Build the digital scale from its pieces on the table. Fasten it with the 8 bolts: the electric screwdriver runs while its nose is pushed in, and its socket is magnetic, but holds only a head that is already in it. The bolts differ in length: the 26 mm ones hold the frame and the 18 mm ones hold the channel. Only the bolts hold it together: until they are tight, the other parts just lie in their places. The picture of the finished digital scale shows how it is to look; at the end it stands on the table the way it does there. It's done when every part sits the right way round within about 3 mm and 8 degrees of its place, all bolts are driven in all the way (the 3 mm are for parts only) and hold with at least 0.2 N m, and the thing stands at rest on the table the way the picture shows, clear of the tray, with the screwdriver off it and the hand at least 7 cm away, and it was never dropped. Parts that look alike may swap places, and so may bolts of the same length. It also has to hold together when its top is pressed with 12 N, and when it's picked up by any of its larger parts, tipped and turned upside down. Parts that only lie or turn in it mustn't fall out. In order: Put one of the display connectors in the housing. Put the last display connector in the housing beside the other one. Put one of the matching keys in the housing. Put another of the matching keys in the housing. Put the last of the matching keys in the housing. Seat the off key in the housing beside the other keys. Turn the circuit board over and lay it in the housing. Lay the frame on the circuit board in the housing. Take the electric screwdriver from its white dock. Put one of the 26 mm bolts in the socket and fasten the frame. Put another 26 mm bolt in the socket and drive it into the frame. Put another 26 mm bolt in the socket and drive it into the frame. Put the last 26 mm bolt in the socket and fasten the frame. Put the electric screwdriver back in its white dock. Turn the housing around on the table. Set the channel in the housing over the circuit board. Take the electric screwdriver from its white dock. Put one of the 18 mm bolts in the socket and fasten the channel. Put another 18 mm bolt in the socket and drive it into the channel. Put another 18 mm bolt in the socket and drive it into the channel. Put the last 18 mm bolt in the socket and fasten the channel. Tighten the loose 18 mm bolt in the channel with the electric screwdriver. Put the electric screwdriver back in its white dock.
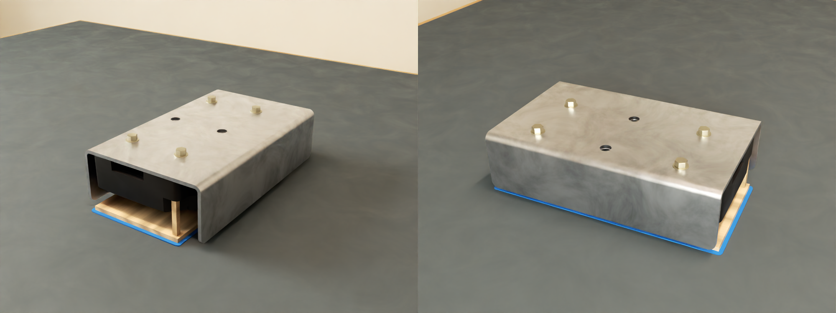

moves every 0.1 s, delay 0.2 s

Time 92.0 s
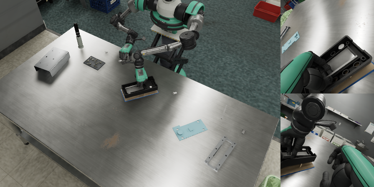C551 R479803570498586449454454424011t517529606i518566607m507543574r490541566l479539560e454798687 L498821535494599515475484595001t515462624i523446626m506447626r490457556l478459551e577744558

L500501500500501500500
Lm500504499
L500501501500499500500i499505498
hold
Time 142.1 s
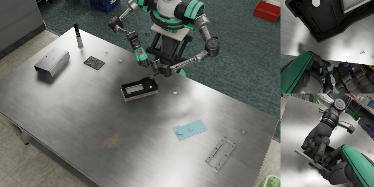C551 R512801565522597507537498407003t515537625i524555626m506554626r490540566l479539560e454782654 L521801570452494588485402486000t518463606i519443608m507455563r490457556l478458551e617759557

Rt501508497i498497498m500498497r500500498l500500498
Rt501510496m500497497r500500497l501500497 Li501506496
Rt501509497i499495499m499495498r500500497
Rr500500497l501500497
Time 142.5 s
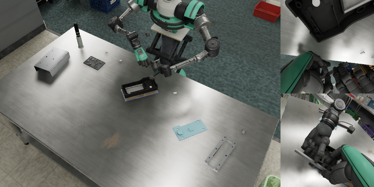C551 R512801565522597507537498407001t515538624i523555625m507554625r490540564l479539558e454782654 L521801570452494588485402486000t518463606i518443608m507455563r490457556l478458551e617759557

Rr500500497
Rr500500497l500500498
Ri499496498m500496498r500500497l500500498
Rl500500498
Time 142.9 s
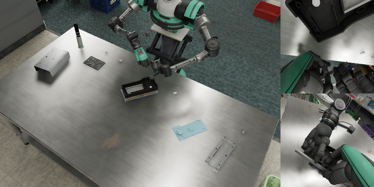C551 R512801565522597507537498407001t515538624i524554626m506553625r490540560l479539555e454782654 L521801570452494588485402486000t518463606i518443608m507455563r490457556l478458551e617759557

Rr500501497l500501498
Rl500501498
hold
Rr499501499l500501499
hold
Rr499501499l500501499
Rr500501499
hold
Rr500501499
hold
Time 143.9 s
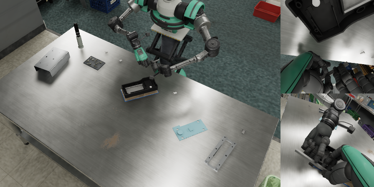C551 R512801565522597507537498407001t515538624i523554625m506553625r490543556l478541551e454782654 L521801570452494588485402486000t518463606i519443608m507455563r490457556l478458551e617759557

hold
hold
Rt500509497
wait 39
Rt500508498
hold
hold
hold
hold
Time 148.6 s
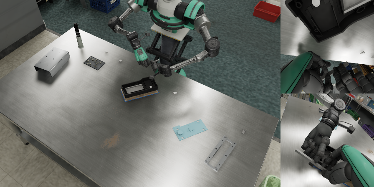C551 R512801565522597507537498407001t514538624i523554625m506553625r490543556l478541551e454782654 L521801570452494588485402486000t518463607i519443608m507455563r490457556l478458551e617759557

hold
Rt500509497
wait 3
Rt500508497 Lt500496498i501504498
Lt500499499i500501499
L500499500t500501500i500499500
Lt500502500i500498500
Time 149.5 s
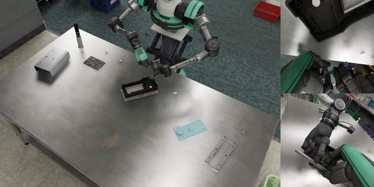C551 R512801565522597507537498407001t514538624i523554625m506554625r490543556l478541551e454782654 L521801570452494588485402486000t518463607i519443608m507455563r490457556l478458551e617759557

Lt500503500i500498500
Ri500497499 Lt500505501i499495500m500501502r500501502l500501501
Lt500507501i499493500m500501506r500500504l501502503
Lm500502507r500501503l501502505
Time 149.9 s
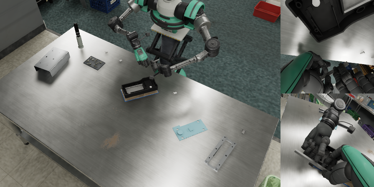C551 R512801565522597507537498407001t514538624i523554625m506554625r490543556l478541551e454782654 L521801570452494588485402486002t518466606i518441608m507455563r490457556l478458551e617759557

Lt500503499m500501507r500502506l500501503
Lm500500505l500501502
L501500499r500501505l500500502
L502500497m500499502r500500502
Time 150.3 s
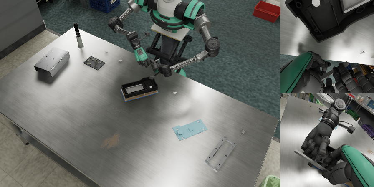C551 R512801565522597507537498407001t514538624i524554625m506554625r490543556l478541551e454782654 L521801570452494588485402486010t518472607i518435608m507457571r490460562l478460555e617759557

L504500494r500500502l500500502e499496499
L508501485l500500502
L512499475499500500500
L511490470495501500500
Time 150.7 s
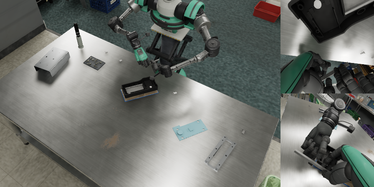C551 R512801565522597507537498407001t514538624i524554625m506554625r490543556l478541551e454782654 L522801567452494588485402486011t518472606i518435608m507456574r490460566l478461558e617758557

R498500498 L508479467491502500500l501500501
R492501490498500501500 L504470465487502499500
R486502481495501502500t501509497 L500467464484502499500
R481504471491502503500 L499477467483502499500
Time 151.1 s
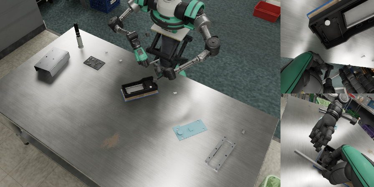C551 R512802564522597507537498407001t514538624i524554625m506554625r490543556l478541551e455781654 L527796554453503588485401495011t518472606i518435608m507456574r490460566l479461559e616753556

R477506463489502504500 L499491472484503499500
R475507459489502505500 L499504476485503500500
R474507457489503505500i499496499 L499513478486502500500
R473506457488503505500 L499519483488501500500e496497499
